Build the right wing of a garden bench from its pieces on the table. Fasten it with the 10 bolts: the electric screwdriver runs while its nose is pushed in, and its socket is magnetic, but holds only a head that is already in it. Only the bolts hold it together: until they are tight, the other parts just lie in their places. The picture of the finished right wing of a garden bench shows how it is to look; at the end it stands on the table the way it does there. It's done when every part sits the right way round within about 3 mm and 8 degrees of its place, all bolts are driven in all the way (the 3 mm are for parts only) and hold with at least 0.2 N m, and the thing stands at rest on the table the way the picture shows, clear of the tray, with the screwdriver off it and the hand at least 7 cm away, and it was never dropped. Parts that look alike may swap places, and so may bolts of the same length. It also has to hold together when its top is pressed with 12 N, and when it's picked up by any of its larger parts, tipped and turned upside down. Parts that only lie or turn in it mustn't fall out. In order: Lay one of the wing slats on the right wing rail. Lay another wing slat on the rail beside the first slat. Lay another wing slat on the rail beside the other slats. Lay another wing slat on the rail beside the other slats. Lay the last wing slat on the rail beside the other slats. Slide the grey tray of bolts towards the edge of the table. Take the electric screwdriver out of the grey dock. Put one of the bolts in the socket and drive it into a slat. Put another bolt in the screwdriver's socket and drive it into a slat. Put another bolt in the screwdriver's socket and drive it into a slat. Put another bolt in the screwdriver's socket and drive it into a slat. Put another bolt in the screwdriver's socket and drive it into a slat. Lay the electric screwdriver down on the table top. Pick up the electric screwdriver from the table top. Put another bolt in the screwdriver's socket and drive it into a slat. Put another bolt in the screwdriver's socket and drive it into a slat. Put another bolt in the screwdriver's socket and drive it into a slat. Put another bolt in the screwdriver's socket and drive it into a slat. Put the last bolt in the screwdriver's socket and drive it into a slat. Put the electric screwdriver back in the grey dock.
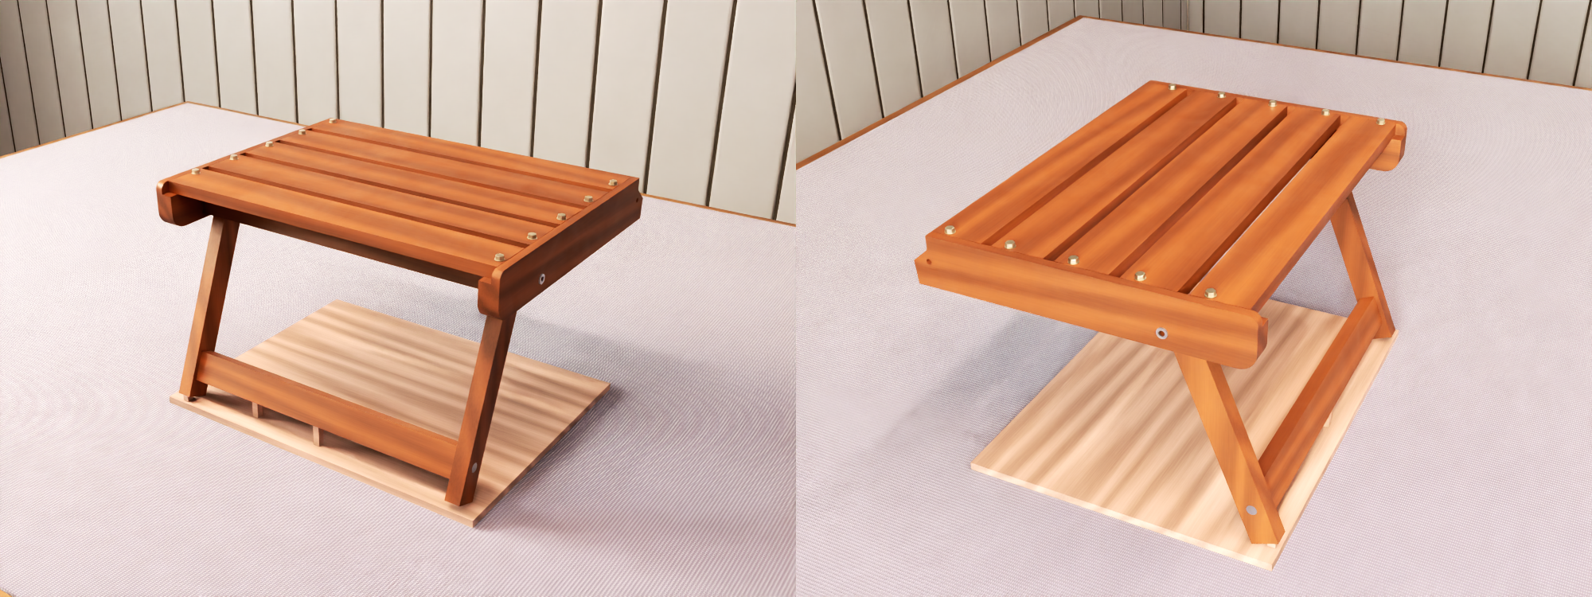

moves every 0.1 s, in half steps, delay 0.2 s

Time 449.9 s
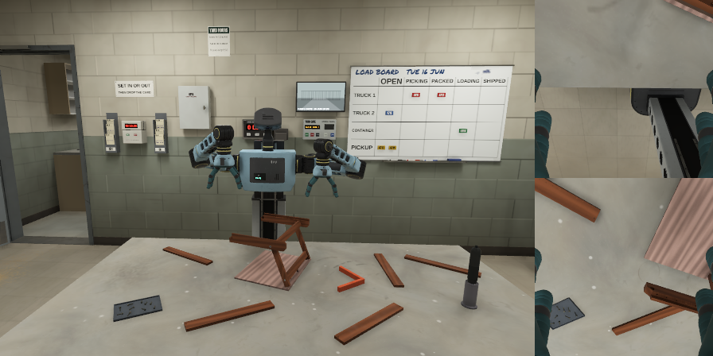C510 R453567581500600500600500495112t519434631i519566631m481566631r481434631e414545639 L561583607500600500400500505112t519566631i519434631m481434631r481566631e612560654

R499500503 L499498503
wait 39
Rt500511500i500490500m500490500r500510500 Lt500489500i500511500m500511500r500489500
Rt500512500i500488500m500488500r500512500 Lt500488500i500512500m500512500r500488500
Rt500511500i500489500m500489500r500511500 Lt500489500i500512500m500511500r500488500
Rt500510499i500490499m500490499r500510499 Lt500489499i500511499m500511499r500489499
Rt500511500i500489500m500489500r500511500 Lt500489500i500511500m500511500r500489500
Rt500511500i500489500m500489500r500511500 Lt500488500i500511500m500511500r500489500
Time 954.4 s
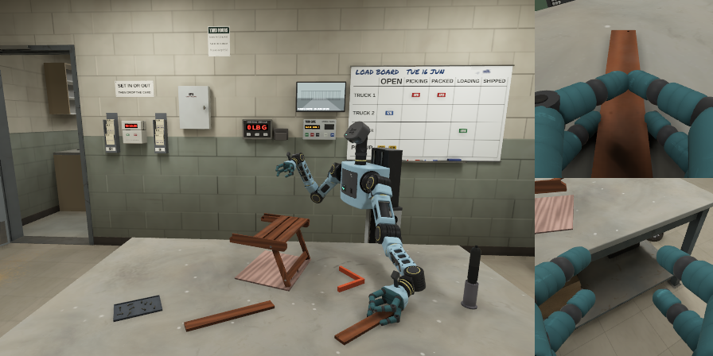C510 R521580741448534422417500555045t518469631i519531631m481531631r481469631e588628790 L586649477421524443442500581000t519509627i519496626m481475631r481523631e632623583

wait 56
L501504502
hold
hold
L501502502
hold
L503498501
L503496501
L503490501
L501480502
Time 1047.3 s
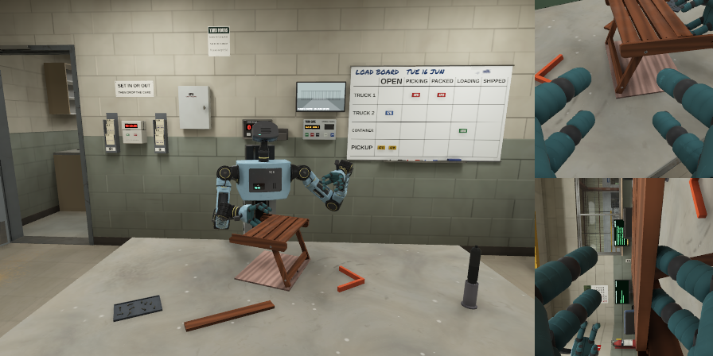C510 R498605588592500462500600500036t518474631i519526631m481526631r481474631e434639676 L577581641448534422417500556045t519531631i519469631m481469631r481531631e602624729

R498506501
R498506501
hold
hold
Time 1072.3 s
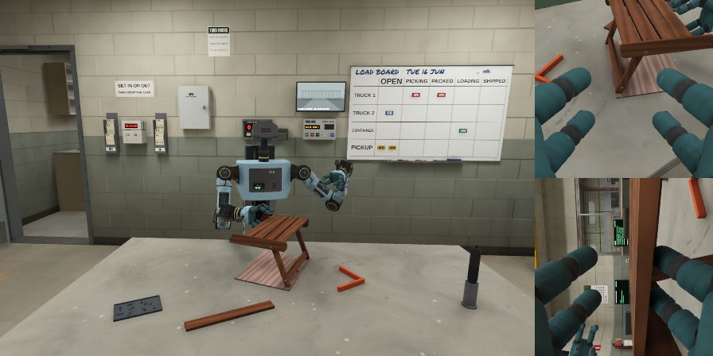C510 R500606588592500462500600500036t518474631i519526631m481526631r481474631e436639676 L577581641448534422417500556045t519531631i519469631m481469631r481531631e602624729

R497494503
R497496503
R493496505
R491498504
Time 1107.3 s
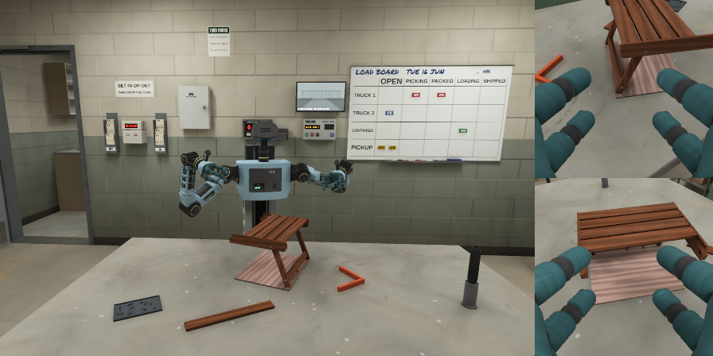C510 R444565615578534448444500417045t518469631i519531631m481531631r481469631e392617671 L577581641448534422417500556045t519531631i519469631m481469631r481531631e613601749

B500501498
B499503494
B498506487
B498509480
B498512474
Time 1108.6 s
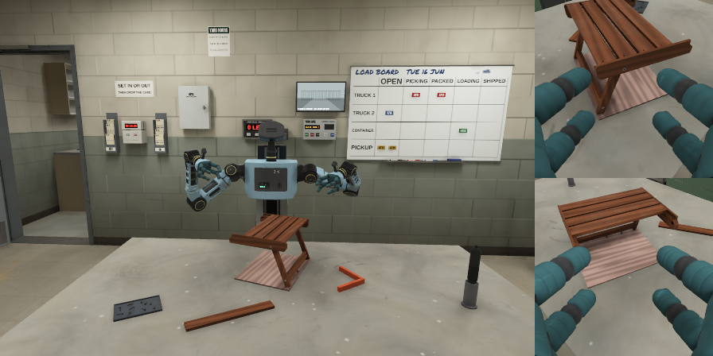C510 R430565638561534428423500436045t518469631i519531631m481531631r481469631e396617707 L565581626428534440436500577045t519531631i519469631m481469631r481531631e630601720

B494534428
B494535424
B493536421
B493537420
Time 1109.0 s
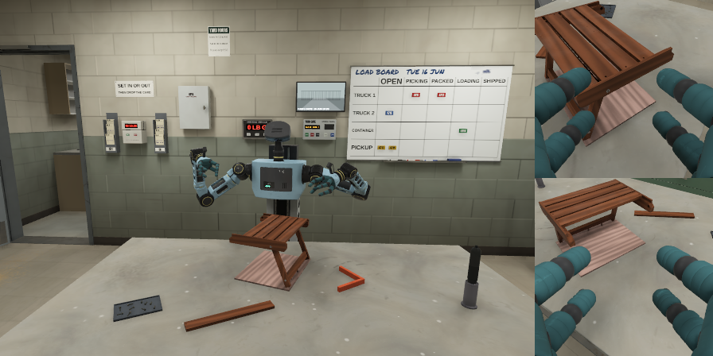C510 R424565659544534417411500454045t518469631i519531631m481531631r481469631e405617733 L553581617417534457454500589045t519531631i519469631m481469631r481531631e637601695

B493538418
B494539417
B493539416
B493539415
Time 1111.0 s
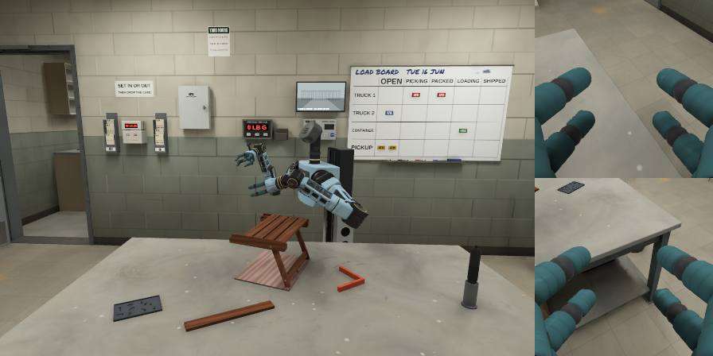C510 R458565750447534422417500556045t518469631i519531631m481531631r481469631e515617802 L483581617422534553556500583045t519531631i519469631m481469631r481531631e592601580

B498508482
B499505489
B500502495
hold
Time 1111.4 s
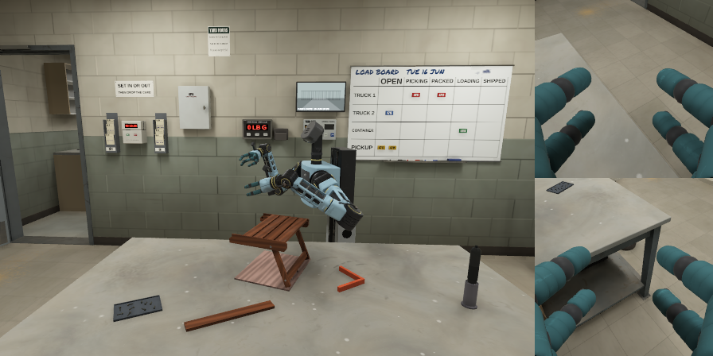C510 R463565754443534425421500561045t518469631i519531631m481531631r481469631e522617802 L480581619425534557561500579045t519531631i519469631m481469631r481531631e586601576

hold
hold
hold
hold
hold
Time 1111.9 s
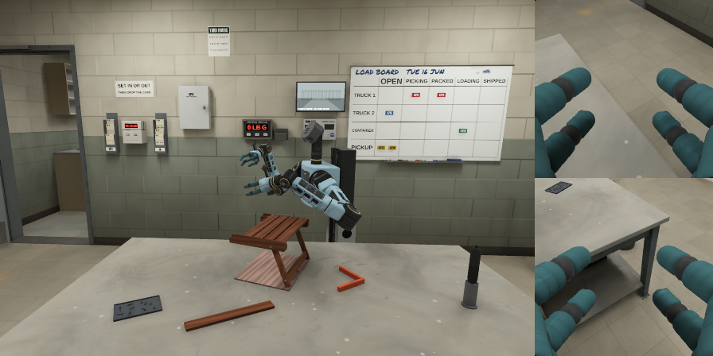C510 R463565754443534425421500561045t518469631i519531631m481531631r481469631e523617802 L480581619426534557561500579045t519531631i519469631m481469631r481531631e586601576

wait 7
R503502501 L503502501
R503514501e500514500 L503514501e500514500
R503532501e500532500 L503532501e500532500
R502546499e498548501 L502546499e497548499
R502550499e498550501 L502550499e497552499
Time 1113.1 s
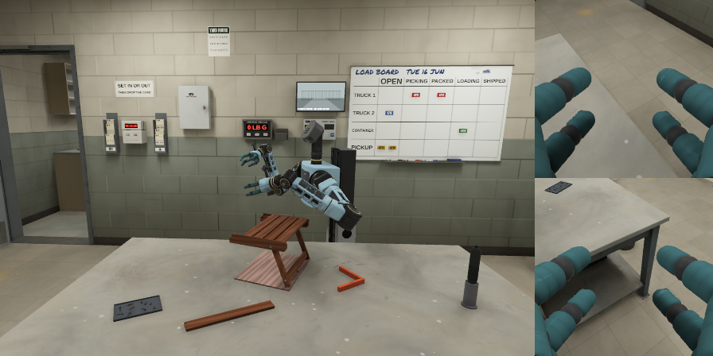C510 R463566754443534425421500561045t518469631i519531631m481531631r481469631e523620802 L480582619426534557561500579045t519531631i519469631m481469631r481531631e586603576

R502542499 L502542499
R503526501 L503524501
hold
hold
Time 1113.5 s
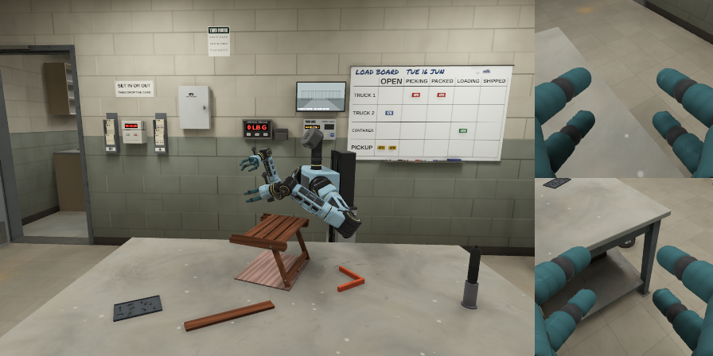C510 R463574754443534425421500561045t518469631i519531631m481531631r481469631e523627802 L480590619426534557561500579045t519531631i519469631m481469631r481531631e586610577

hold
hold
hold
hold
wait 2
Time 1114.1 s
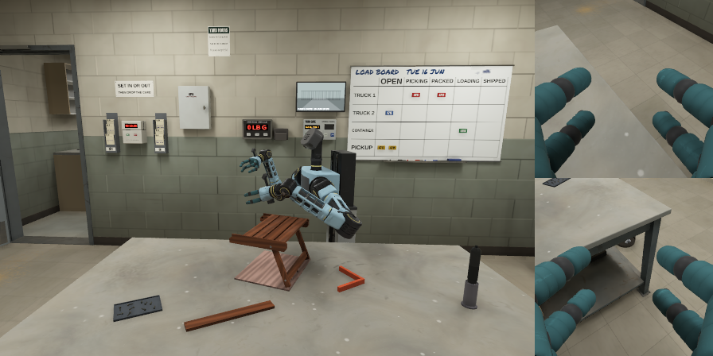C510 R463575754443534425421500561045t518469631i519531631m481531631r481469631e523627802 L480591619426534557561500579045t519531631i519469631m481469631r481531631e586610577

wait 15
L500500494500498500500
L498500484
L494500464499492498500
L488498444498488496500
L482498421498484496500
L479498403498482494500
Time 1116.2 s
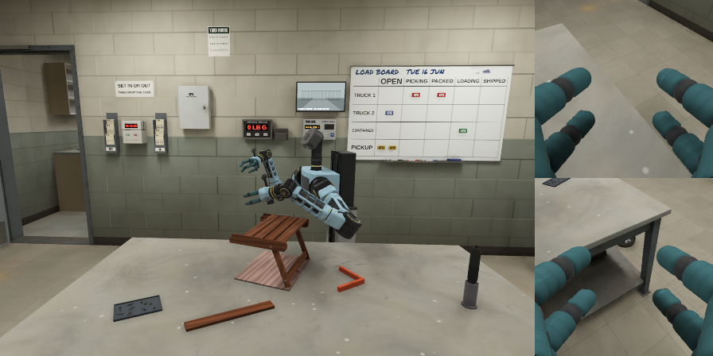C510 R463575754443534425421500561045t518469631i519531631m481531631r481469631e523627802 L479591614424535555558500581045t519531631i519469631m481469631r481531631e586610577

L479498392498478494500
L481498387498476494500
L489498385498476494500e500486494
L498498386498476496500
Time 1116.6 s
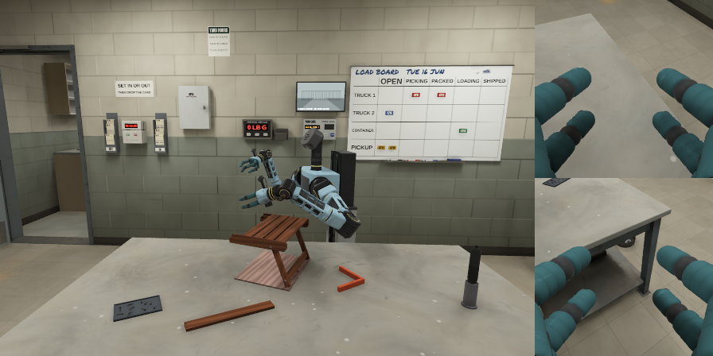C510 R463575754443534425421500561045t518469631i519531631m481531631r481469631e523627802 L475591596419538546549499587045t519531631i519469631m481469631r481531631e585609576

L511500385498476496500
L519498386498474496500
L526498385498474494500
L528498384498474494500e504492500
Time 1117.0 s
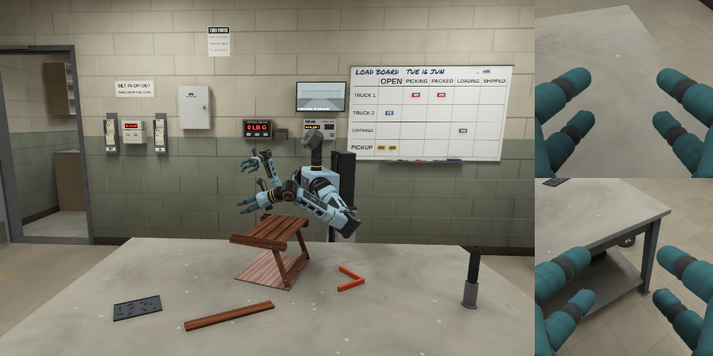C510 R463575754443534425421500561045t518469631i519531631m481531631r481469631e523627802 L475591576415540534537498593045t519531631i519469631m481469631r481531631e585608576

L529496384498476496500
L529498382497476497500
L531498381497476497500
L529498384498474496500
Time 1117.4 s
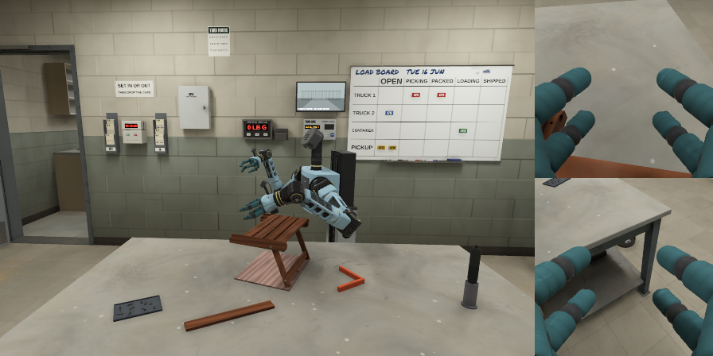C510 R463575754443534425421500561045t518469631i519531631m481531631r481469631e524627802 L480591556412542522523498597045t519531631i519469631m481469631r481531631e585607575

L529498384498474496500
L528498384499474498500
L528498386497474499500e492468490
L528498386497474499500
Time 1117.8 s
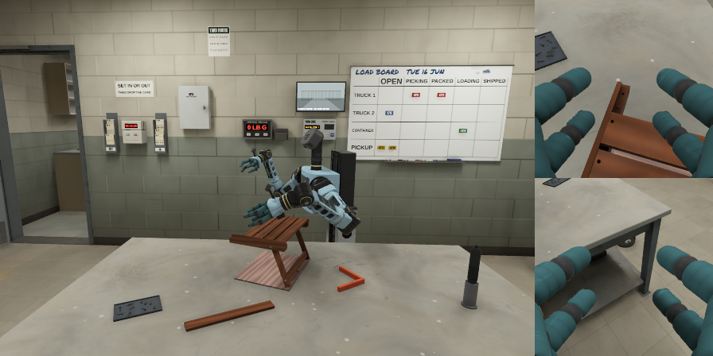C510 R463575754443534425421500561045t518469631i519531631m481531631r481469631e524627802 L485591535411544510510498600045t519531631i519469631m481469631r481531631e583604574

L529500388497474497500
L530502390497474497500
L531514398497474499500
L534528410497474499500
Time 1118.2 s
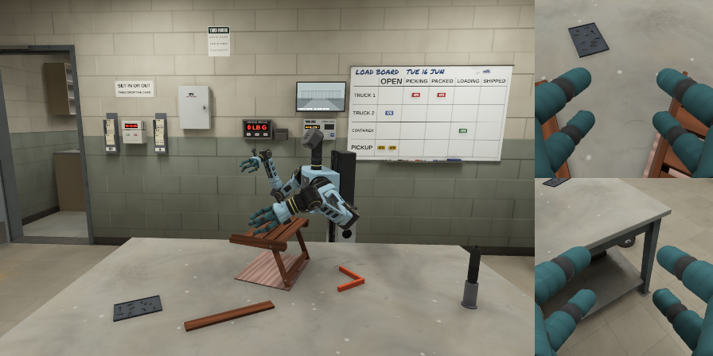C510 R463575754443534425421500561045t518469631i519531631m481531631r481469631e524627801 L489591515411545497496498600045t519531631i519469631m481469631r481531631e581598573

L538550430497474499500
L540570451497474499500
L543588469498476501500e537562517
L545600479498476501500
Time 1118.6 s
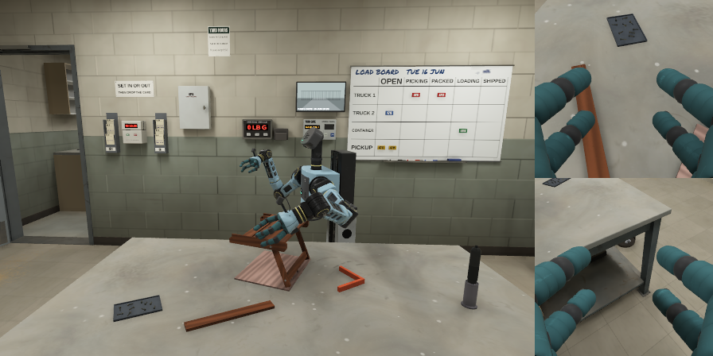C510 R463575754443534425421500561045t518469631i519531631m481531631r481469631e524627801 L495599502412546484481499598045t519531631i519469631m481469631r481531631e581599573

L546606485498476501500
L545606488498476501500
L537604489498478501500
L526596489499482503500
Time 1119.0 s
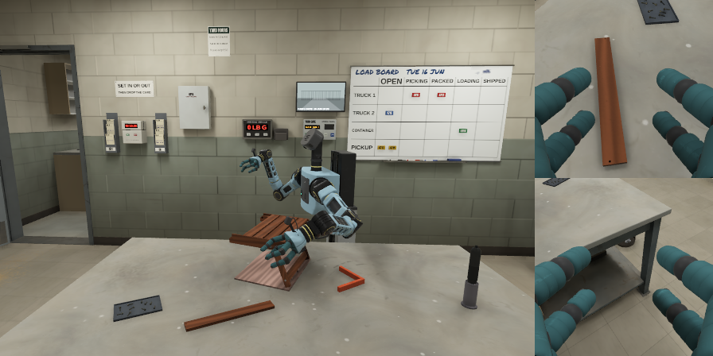C510 R463575754443534425421500561045t518469631i519531631m481531631r481469631e523627802 L502614498415545473469500595045t519531631i519469631m481469631r481531631e587608576

L506584489499486503500e505528517
L487570490500490500500
L469556489500494500500
L457546490
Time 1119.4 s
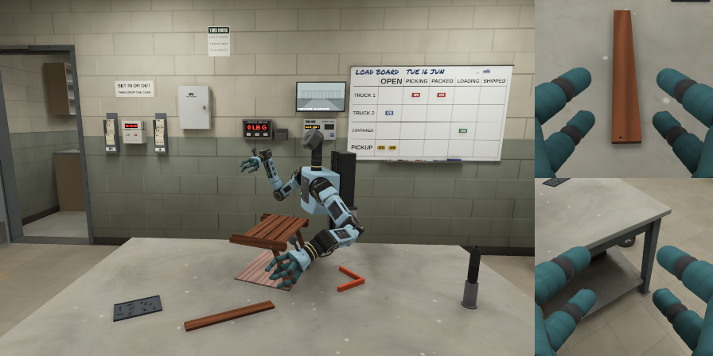C510 R463575754443534425421500561045t518469631i519531631m481531631r481469631e523627802 L505632496418544463459500591045t519531631i519469631m481469631r481531631e590617581

L455536491
L458528492
L469520493
L479512496
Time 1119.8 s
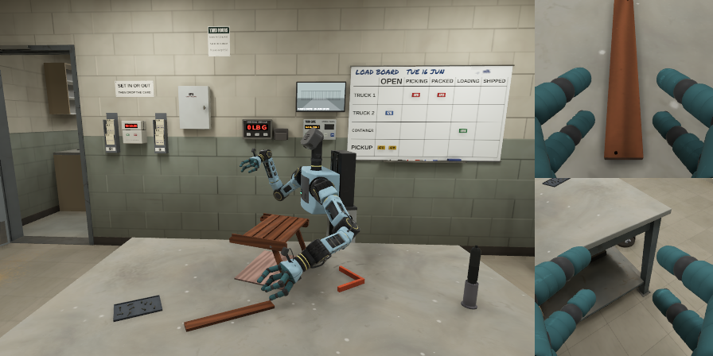C510 R463575754443534425421500561045t518469631i519531631m481531631r481469631e523627802 L497640494418544462458500591045t519531631i519469631m481469631r481531631e583617579

L488506498
L496500500
hold
hold
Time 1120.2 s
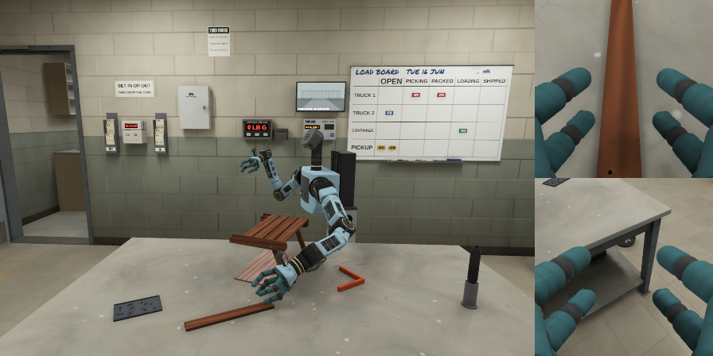C510 R463575754443534425421500561045t518469631i519531631m481531631r481469631e523627802 L494642493418544462458500591045t519531631i519469631m481469631r481531631e580617578

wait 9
L503500501
L503506501
L504514500
L504522498
L504526498
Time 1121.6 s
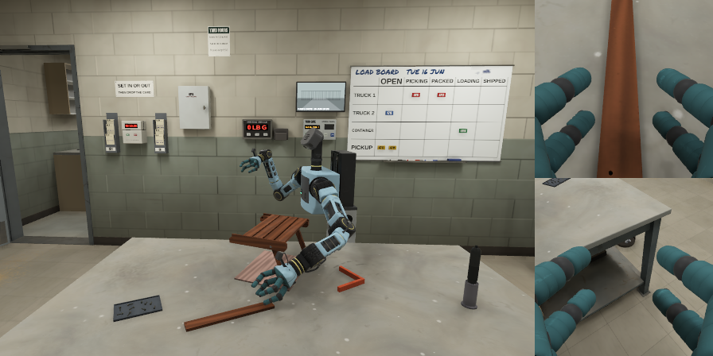C510 R463575754443534425421500561045t518469631i519531631m481531631r481469631e523627802 L494643493418544462458500591045t519531631i519469631m481469631r481531631e580617578

L504528498
L503524501
L503518501
hold
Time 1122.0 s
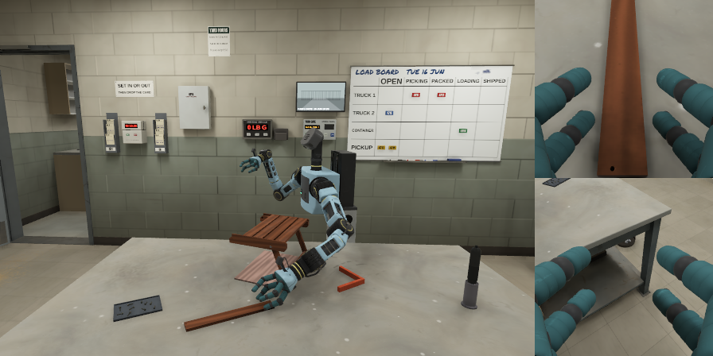C510 R463575754443534425421500561045t518469631i519531631m481531631r481469631e523627802 L494647492418544462458500591045t519531631i519469631m481469631r481531631e578619579

L503504501
hold
hold
hold
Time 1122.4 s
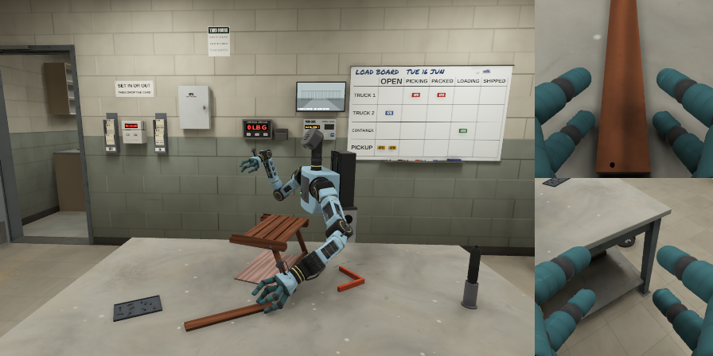C510 R463575754443534425421500561045t518469631i519531631m481531631r481469631e523627802 L495649492418544462458500591045t519531631i519469631m481469631r481531631e578620579

hold
Lm500500499
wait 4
Lm500500501
Lt500493500i500507500m500506501r500493500
Lt500488500i500512500m500511501r500488500
Lt500488500i500512500m500512500r500488500
L501502502t500495500i500506500m500512500r500489500
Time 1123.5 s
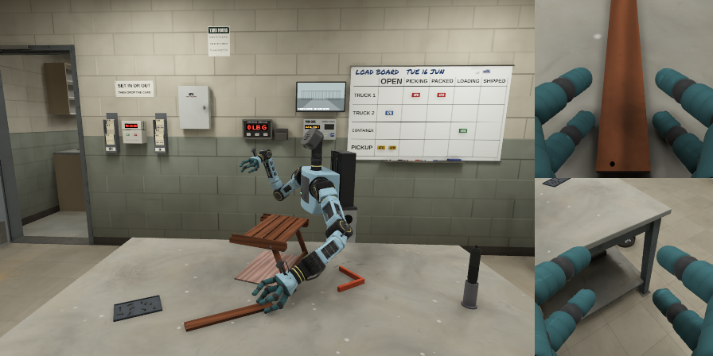C510 R463575754443534425421500561045t518469631i519531631m481531631r481469631e523627802 L495649492418544462458500591035t519525631i519474631m481472632r481527631e578620579

Lt500495500i500506500m500502499r500500499
Lt500497499i500506498m500509497r500492497
L500502500t500490496i500516494m500521493r500480493
Lt500484492i500525487m500532486r500470487
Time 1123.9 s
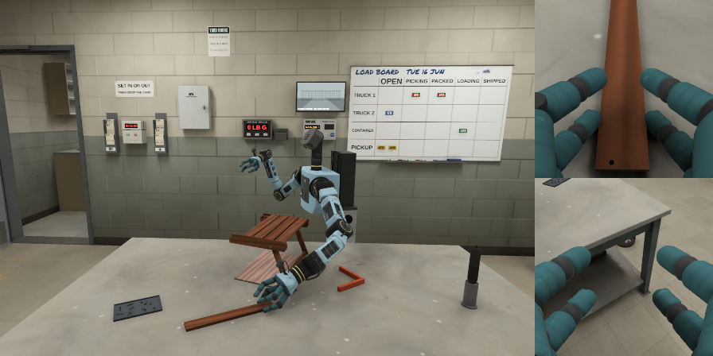C510 R463575754443534425421500561045t518469631i519531631m481531631r481469631e523627802 L495649492418544462458500591018t519517631i519482631m481474632r481524632e578620579

Lt500484492i500524487m500534485r500467485
L501500502t500490495i500516491
Lt500494497i500510494m500531486r500470486
Lt500495498i500509495m500530487r500471487
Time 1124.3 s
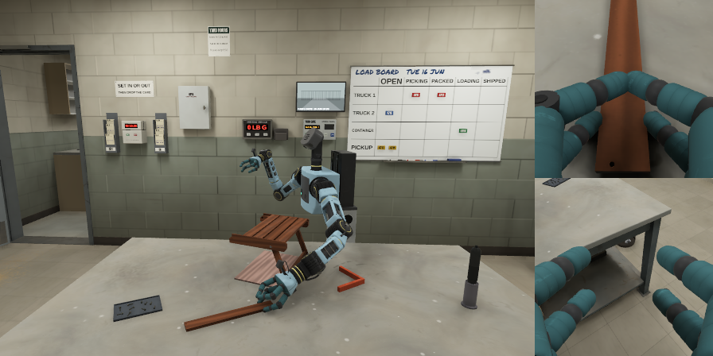C510 R463575754443534425421500561045t518469631i519531631m481531631r481469631e523627802 L495649492418544462458500591000t519508626i519497625m481476631r481523631e578620579

Li500508496r500471488
L501502502t500495498m500529488r500472488
Lt500495498
Li500507496
Lt500496498m500528489r500473489
hold
hold
Li500506497m500527489r500474489
hold
Li500507496m500528489r500473489
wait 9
L503500501
hold
L501502502
hold
hold
hold
hold
hold
hold
L503500501
hold
L503502501
hold
hold
L501500502
hold
L501502502
hold
hold
